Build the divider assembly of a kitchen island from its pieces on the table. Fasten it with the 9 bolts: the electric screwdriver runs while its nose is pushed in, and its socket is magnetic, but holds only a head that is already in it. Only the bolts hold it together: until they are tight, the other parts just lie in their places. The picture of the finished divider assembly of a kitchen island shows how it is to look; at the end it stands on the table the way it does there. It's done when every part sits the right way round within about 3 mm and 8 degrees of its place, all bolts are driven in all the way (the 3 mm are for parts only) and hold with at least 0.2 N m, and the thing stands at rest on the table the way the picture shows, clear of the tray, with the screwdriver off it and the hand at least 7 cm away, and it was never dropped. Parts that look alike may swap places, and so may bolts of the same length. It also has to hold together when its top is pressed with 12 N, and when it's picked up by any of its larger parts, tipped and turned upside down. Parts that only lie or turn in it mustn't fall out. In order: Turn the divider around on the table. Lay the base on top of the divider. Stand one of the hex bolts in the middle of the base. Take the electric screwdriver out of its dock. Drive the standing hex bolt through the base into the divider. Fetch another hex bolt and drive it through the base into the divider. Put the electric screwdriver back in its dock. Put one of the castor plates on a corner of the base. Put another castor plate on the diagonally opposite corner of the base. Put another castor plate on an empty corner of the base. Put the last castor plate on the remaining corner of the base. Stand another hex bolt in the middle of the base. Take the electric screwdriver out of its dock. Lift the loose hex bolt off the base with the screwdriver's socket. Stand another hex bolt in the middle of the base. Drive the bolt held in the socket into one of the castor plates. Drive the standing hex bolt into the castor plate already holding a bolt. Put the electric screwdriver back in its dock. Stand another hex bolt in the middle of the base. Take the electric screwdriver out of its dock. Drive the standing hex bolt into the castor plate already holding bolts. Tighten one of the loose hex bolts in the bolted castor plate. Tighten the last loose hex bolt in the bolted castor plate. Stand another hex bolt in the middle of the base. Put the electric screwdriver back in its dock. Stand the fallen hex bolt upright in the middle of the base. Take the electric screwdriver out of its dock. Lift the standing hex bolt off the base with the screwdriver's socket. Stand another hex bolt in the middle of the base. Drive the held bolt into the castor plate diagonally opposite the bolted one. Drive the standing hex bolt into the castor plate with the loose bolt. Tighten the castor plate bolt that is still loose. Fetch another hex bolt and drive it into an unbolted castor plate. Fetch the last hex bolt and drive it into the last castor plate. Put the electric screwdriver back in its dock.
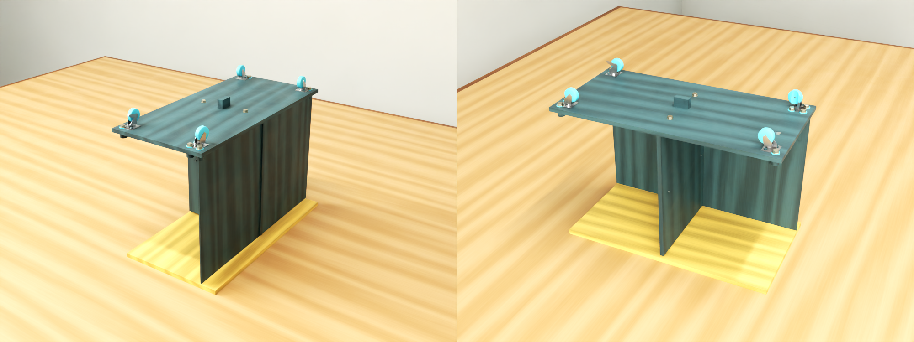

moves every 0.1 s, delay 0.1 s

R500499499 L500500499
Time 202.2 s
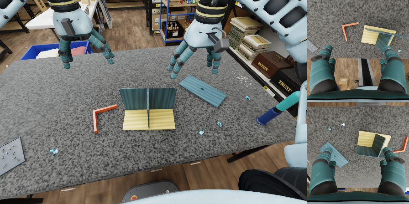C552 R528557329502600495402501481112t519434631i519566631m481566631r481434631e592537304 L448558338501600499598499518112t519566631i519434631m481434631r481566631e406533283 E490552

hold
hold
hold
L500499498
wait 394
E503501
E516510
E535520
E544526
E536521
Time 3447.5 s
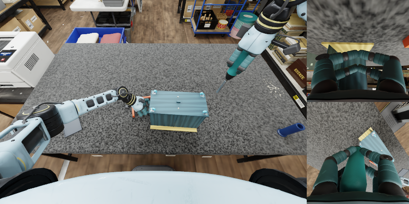C558 R570573333506600501430505429006t523489628i519511629m481505627r481492628e615543275 L494665338567574497505499600000t519507608i519495608m481494608r481506608e413588287 E500558

L469482501500501511500t500497499i500504498m500505497r500495497
L475477500501501522500t500498498i500503498m500504497r500496497
L481473499501501533500t500500499i500500499m500501499r500500499
L486471499502500539500t500504501i500495501m500496501r500505501
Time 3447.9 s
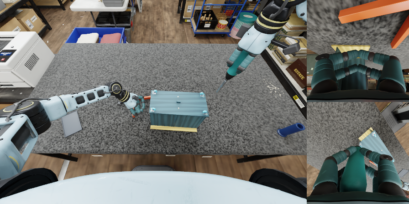C558 R570573334506600501430505429006t523489628i519511629m481505627r481492628e615543275 L484659338557582497506500600000t519507608i519495608m481494608r481506608e406582287 E500558

L490473500503500540500t500505501i500493501m500494501r500506501
L493478501503499533500
hold
hold
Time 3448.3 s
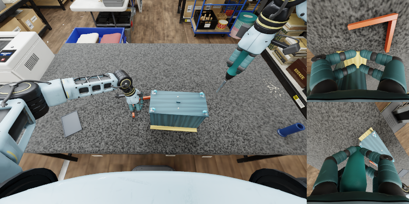C558 R570573334506600501430505429006t523489628i519511629m481505627r481492628e615543275 L479652338521598499506500600006t519511609i519489609m481489609r481511609e408571295 E500558

L498497500
hold
hold
hold
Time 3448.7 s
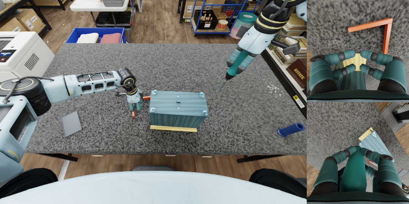C558 R570573334506600501430505429006t523489628i519511629m481505627r481492628e615543275 L478651339516599499506500600008t519512609i519488609m481488609r481512609e411569297 E500558

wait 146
L498496498
L495487496
L491475495
L485460494
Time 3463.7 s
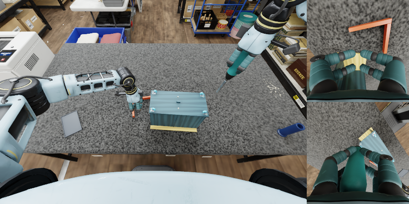C558 R570573334506600501430505429006t523489628i519511629m481505627r481492628e615543275 L478649338516599499506500600008t519512609i519488609m481488609r481512609e410568296 E500558

L479449492
L475443492
L473442491
L470445490
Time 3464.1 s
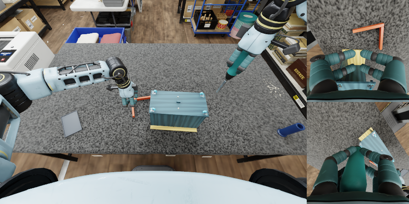C558 R570573334506600501430505429006t523489628i519511629m481505627r481492628e615543275 L472634336516599500506499600008t519512609i519488609m481488609r481512609e403562294 E500558

L467450489499500501500
L462456487499497501500
L458462485499493500500
L452468483499490499500
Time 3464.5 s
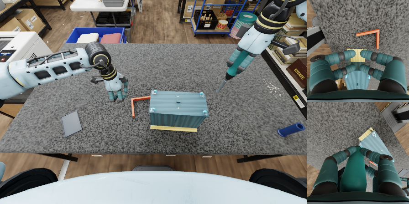C558 R570573334506600501430505429006t523489628i519511629m481505627r481492628e615543275 L461618333515599501504499600008t519512609i519488609m481488609r481512609e393555288 E500558

L446474481499488499500
L441479480500487499500
L439483480500486500500
L440485481500487500500
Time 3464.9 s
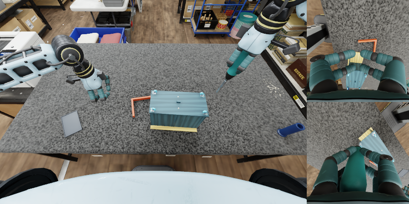C558 R570573334506600501430505429006t523489628i519511629m481505627r481492628e615543275 L445610328517599503491498600008t519512609i519488609m481488609r481512609e382552275 E500558

L444486482499488500500
L453488485499490500500
L465491487499492500500
L479495492
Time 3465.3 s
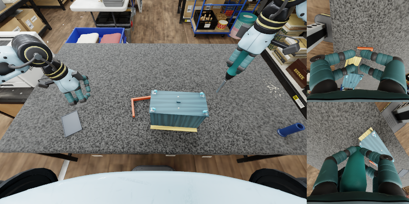C558 R570573334506600501430505429006t523489628i519511629m481505627r481492628e616544275 L428606323517598505478499598008t519512609i519488609m481488609r481512609e375550259 E500558

L490498495
hold
hold
hold
hold
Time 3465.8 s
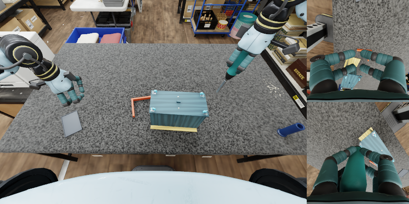C558 R570573334506600501430505429006t523489628i519511629m481505627r481492628e615543275 L424605322516599505475499597008t519512609i519488609m481488609r481512609e373549255 E500558

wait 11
B500498500
B500488500
B501473500
B501461500
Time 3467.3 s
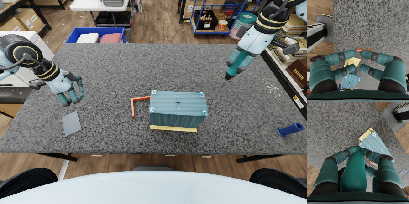C558 R570573334507600501430506429006t523489628i519511629m481505627r481492628e617543275 L425606322517598505475499597008t519512609i519488609m481488609r481512609e375549255 E500558

B501458500
B501464499
B501478499
hold
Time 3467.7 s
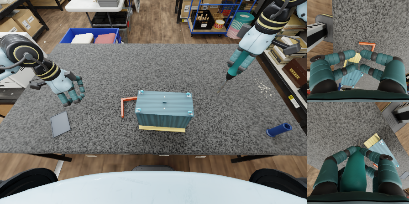C558 R570574334505600501430505429006t523489628i519511629m481505627r481492628e613544275 L424605322516599505475499597008t519512609i519488609m481488609r481512609e371549255 E500558

hold
hold
hold
hold
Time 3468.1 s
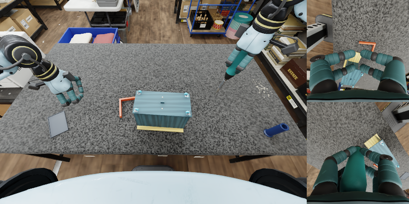C558 R569573334507600501430506429006t523489628i519511629m481505627r481492628e617543276 L424606322517598505475499597008t519512609i519488609m481488609r481512609e375549254 E500558

hold
hold
hold
hold
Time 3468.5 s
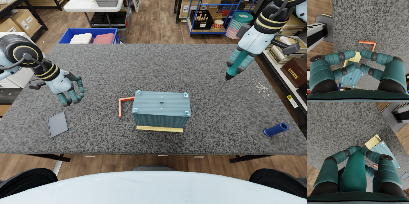C558 R570573334506600501430505429006t523489628i519511629m481505627r481492628e615543275 L424605322516599505475499597008t519512609i519488609m481488609r481512609e372549255 E500558

hold
hold
hold
hold
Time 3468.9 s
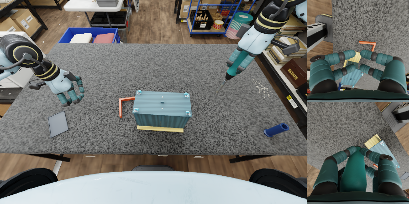C558 R570573334506600501430505429006t523489628i519511629m481505627r481492628e616543275 L424605322516599505475499597008t519512609i519488609m481488609r481512609e374549255 E500558

hold
R499499498 L499501499
R500503498 L500505499e500505501
R500508499 L500509499e500510501
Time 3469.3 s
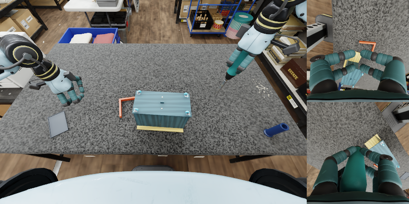C558 R570573334506600501430505429006t523489628i519511629m481505627r481492628e616543275 L424605322516599505475499597008t519512609i519488609m481488609r481512609e373549255 E500558

R500509499 L500510498
hold
hold
hold
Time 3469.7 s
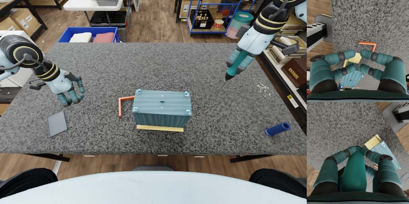C558 R570574334506600501430505429006t523489628i519511629m481505627r481492628e615544275 L424606322516599505475499597008t519512609i519488609m481488609r481512609e373549255 E500558

hold
L500499499
hold
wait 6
R505499497
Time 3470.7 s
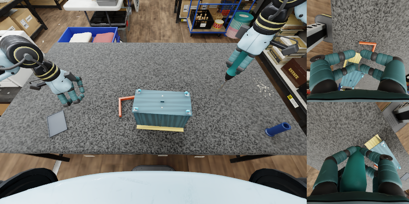C558 R570574334506600501430505429006t523489628i519511629m481505627r481492628e616544275 L424606322516599505475499597008t519512609i519488609m481488609r481512609e373549255 E500558

R515500494
R529501490
R543501486
R554501483
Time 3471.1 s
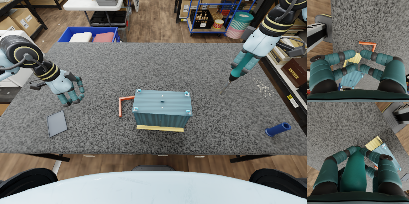C558 R575574332506600501430505429006t523489628i519511629m481505627r481492628e617544272 L424606322517599505475499597008t519512609i519488609m481488609r481512609e374549255 E500558

R560502482
R562502482
R562502481 L500500499
R562502481
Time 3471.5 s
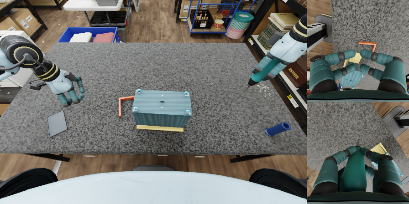C558 R594575327506600501430505429006t523489628i519511629m481505627r481492628e623545260 L424606322516599505475499597008t519512609i519488609m481488609r481512609e373549255 E500558

R562503479
R563503479
R563504478
R562504479
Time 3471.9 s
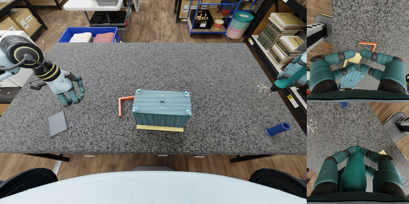C558 R614577321506600501430505429006t523490628i519511629m481505627r481492628e626546249 L424606322516599505475499597008t519512609i519488609m481488609r481512609e373549255 E500558

R562506479
R560509480e501504482
R558514480
R556520480
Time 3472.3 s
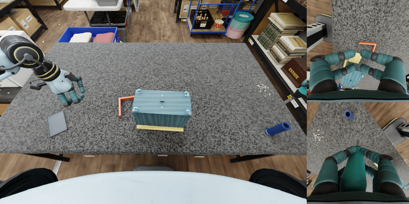C558 R633579315505600501430505429006t523490628i519511629m481505627r481492628e626546241 L424605322516599505475499597008t519512609i519488609m481488609r481512609e373549255 E500558

R554526481
R552531481
R549533482
R544531485
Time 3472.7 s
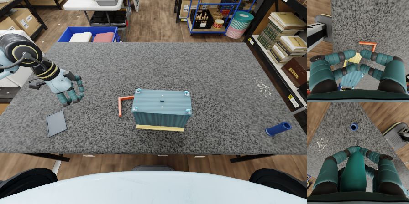C558 R651588310505600501430504429005t523490628i519511629m481505627r481492628e626546237 L424605322516599505475499597008t519512609i519488609m481488609r481512609e373549255 E500558

R535525488
R525517492
R513509495
R505503498
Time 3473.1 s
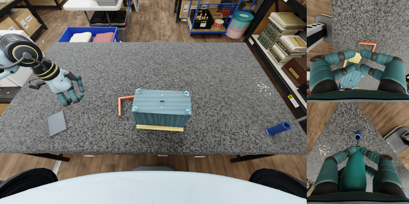C558 R662596306505600501430504429005t523490628i519511629m481505627r481492628e626546237 L424605322516599505475499597008t519512609i519488609m481488609r481512609e373549255 E500558

hold
hold
hold
hold
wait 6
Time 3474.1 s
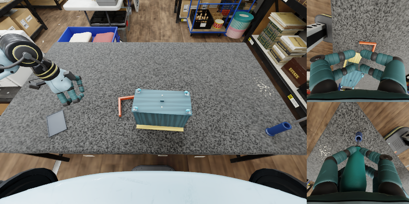C558 R663597306506600501430505429005t523490628i519511629m481505627r481492628e626547237 L424605322516599505475499597008t519512609i519488609m481488609r481512609e373549255 E500558

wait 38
R498502499
R498511498501500500500
R498518499
R498522499
R498520499
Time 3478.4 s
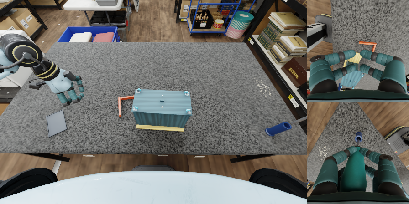C558 R663600306506600501430505429005t523490628i519511629m481505627r481492628e626547237 L424605322516599505475499597008t519512609i519488609m481488609r481512609e373549255 E500558

R498518499
R499515499
R499514499
R499515499
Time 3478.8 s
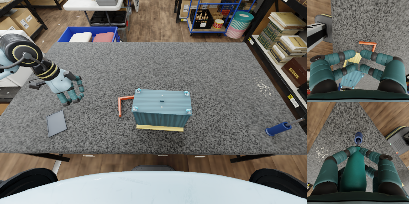C558 R663607306506600502430505429005t523490628i519511629m481505627r481492628e626547237 L424605322516599505475499597008t519512609i519488609m481488609r481512609e373549255 E500558

R499519498
R499524499
R499531499
R499534499
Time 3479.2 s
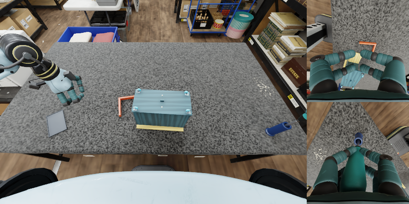C558 R663613307506600502430505429005t523490628i519511629m481505627r481492628e626547238 L424605322516599505475499597008t519512609i519488609m481488609r481512609e373549255 E500558

R499535498
R499531498
R498524497501500499500
R498515497
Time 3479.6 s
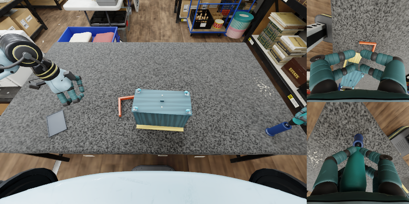C558 R663625307506600502430505429005t523490628i519511629m481504627r481493628e626549241 L424605322516599505475499597008t519512609i519488609m481488609r481512609e373549255 E500558

R498507498
hold
hold
hold
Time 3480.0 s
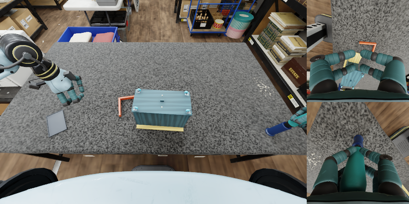C558 R663629306506600502430506429005t523490628i519511629m481504627r481493628e626549241 L424605322516599505475499597008t519512609i519488609m481488609r481512609e373549255 E500558

hold
hold
R499498499
R499499499
R499501499
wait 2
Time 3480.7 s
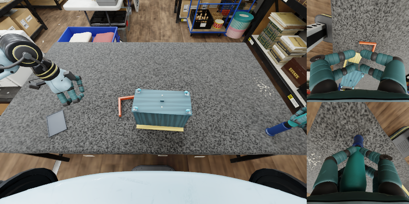C558 R663630306506600502430506429005t523490628i519511629m481504627r481493628e626550241 L424605322516599505475499597008t519512609i519488609m481488609r481512609e373549255 E500558

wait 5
R499498499
R499500499
R499501499
hold
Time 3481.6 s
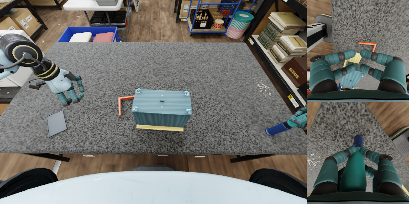C558 R663631306506600502430506429005t523490628i519511629m481504627r481492628e626550241 L424605322516599505475499597008t519512609i519488609m481488609r481512609e373549255 E500558

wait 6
R499500500t497518490i500472482m500479485r500524483
Rt496504498i500488494m500495497r500508495
Rt496489502i500509501m500516503r500488502
Rt496483503i500517502m500523504r500480503
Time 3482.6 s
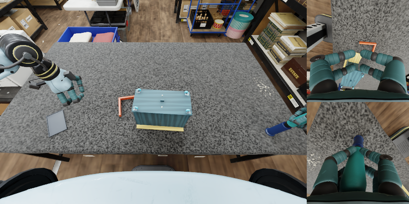C558 R663631307507600502430506429007t523489628i519511629m481505627r481492628e626550242 L424605322516599505475499597008t519512609i519488609m481488609r481512609e373549256 E500558

Rt496481503i500519503m500527505r500477504
R499500500t496484502m500518503r500477503
Rt498490500i500506501m500507501r500480501
Rt499499500i500501500r500495500
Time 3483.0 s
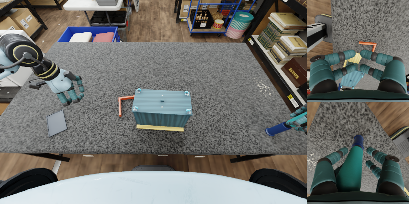C558 R663631307506600502430506429043t519469631i519529631m481529631r481471631e626550242 L424605322516599505475499597008t519512609i519488609m481488609r481512609e373549255 E500558

Rt500496500i500507500m500507500r500495500
hold
Rm500506500r500498500
hold
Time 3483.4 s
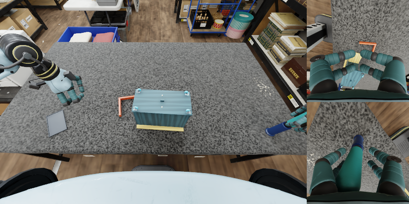C558 R663631307507600502430506429053t518465631i519534631m481534631r481464631e626550242 L424605322516599505475499597008t519512609i519488609m481488609r481512609e373549256 E500558

hold
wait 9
R500498499
R500490499
R500478500
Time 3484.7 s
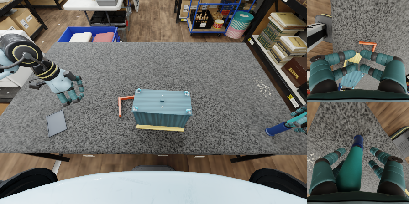C558 R663631307506600502430506429056t518464631i519536631m481536631r481464631e626550242 L424605322516599505475499597008t519512609i519488609m481488609r481512609e373549255 E500558

R499463500
R497451500
R497444498
R497441498
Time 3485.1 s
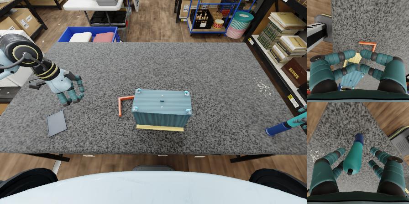C558 R663620307507600502430507429056t518464631i519536631m481536631r481464631e626548239 L424605322516599505475499597008t519512609i519488609m481488609r481512609e373549255 E500558

R493445500
R485451503
R472461507499500501500
R458470511
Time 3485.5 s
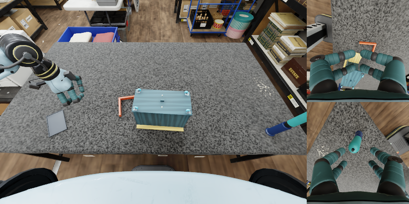C558 R660603307507600503430507429056t518464631i519536631m481536631r481464631e626546236 L424605322516599505475499597008t519512609i519488609m481488609r481512609e373549256 E500558

R445478515498500501500
R437484517
R433487518
R431488519
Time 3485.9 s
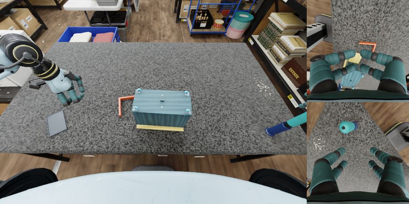C558 R644596312507600501430506429056t518464631i519536631m481536631r481464631e626545235 L424605322516599505475499597008t519512609i519488609m481488609r481512609e373549256 E500558

R431489518499500501500
R431489518498500501500
R431490518
R431490519
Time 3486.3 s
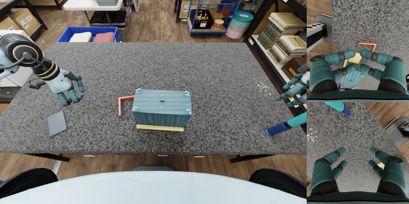C558 R623592318507600500430505429056t518464631i519536631m481536631r481464631e627546240 L424605322516599505475499597008t519512609i519488609m481488609r481512609e373549256 E500558

R432490519499500502500
R434490518499500502500e493506540
R434490518
R434489518499500501500e487503546
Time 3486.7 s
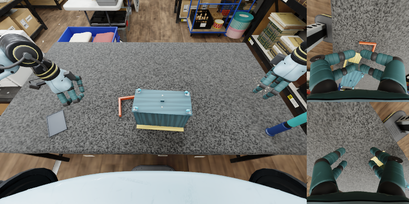C558 R601590324506600499430503429056t518464631i519536631m481536631r481464631e626549251 L424605322516599505475499597008t519512609i519488609m481488609r481512609e373549255 E500558

R434490518499500501500 Le500503501
R436490518499500501500e481501549
R445492516
R456493512
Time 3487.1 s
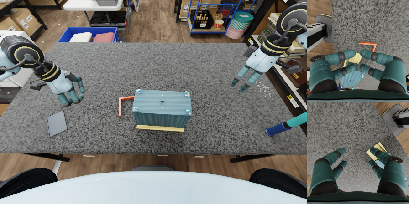C558 R581587331505600497430502429056t518464631i519536631m481536631r481464631e621551265 L424606322516599505475499597008t519512609i519488609m481488609r481512609e373549255 E500558

R472496507
R485498503500500501500
hold
hold
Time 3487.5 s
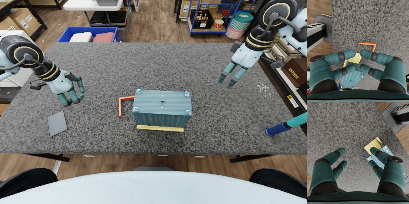C558 R572586333505600497430502429056t518464631i519536631m481536631r481464631e617551274 L424606322516599505475499597008t519512609i519488609m481488609r481512609e374549255 E500558

hold
hold
hold
hold
